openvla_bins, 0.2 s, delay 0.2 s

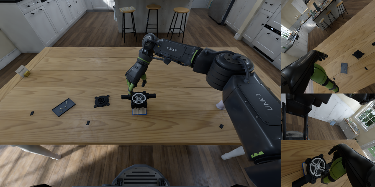R -16 -19 572, 1 65 76, -71 54 -46, 44, tips 15 7 119, 15 89 124, 6 44 74, -10 40 66, -21 39 60. L -443 -108 287, 0 64 77, 0 77 -64, 96, tips 15 12 123, 21 -106 124, 4 -106 125, -13 -107 122, -28 -104 102. Base. Head 0 50. Camera 597, 0 -64 -77

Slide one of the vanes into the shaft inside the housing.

128 128 128 128 128 128 35 128 139 126 130 115 123 128 128 126 128 128 126 128 128 126 128 128 128 128 128 128 255 128 128 128 128 128 128 128 128 128 128 128 128 128 128 128 128 128 128 128 128
